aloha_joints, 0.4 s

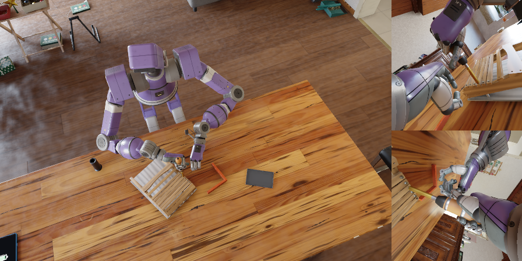R joints 56 35 -39 118 45 -42 -76, 557 -24 964, 92 15 -36, -18 98 -5, 0, tips 66 96 78, 21 32 75, 5 28 62, -11 28 52. L joints 58 45 -60 122 4 -45 51, 499 41 866, 39 -22 -89, -77 45 -45, 2, tips 18 -34 106, 18 -60 108, 7 -43 74, -10 -40 66. Torso joints 419. Base. Camera 1224 -98 2397, -52 12 -84, 34 94 -7
[1.016, 0.781, -1.052, 2.125, 0.071, -0.794, 0.891, 0.02, 0.018, -0.034, 0.106, 0.018, -0.060, 0.108, 0.007, -0.043, 0.074, -0.010, -0.040, 0.066, 0.970, 0.605, -0.675, 2.054, 0.784, -0.724, -1.320, 0.00, 0.066, 0.096, 0.078, 0.021, 0.032, 0.075, 0.005, 0.028, 0.062, -0.011, 0.028, 0.052, 0.419, 0.000, 0.000, 0.000]

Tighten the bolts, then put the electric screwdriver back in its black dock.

[1.016, 0.781, -1.052, 2.125, 0.071, -0.794, 0.891, 0.02, 0.018, -0.034, 0.106, 0.018, -0.059, 0.108, 0.006, -0.043, 0.074, -0.010, -0.040, 0.065, 0.972, 0.605, -0.677, 2.052, 0.786, -0.728, -1.319, 0.00, 0.064, 0.095, 0.080, 0.021, 0.031, 0.069, 0.006, 0.030, 0.059, -0.011, 0.030, 0.050, 0.419, 0.000, 0.000, 0.000]
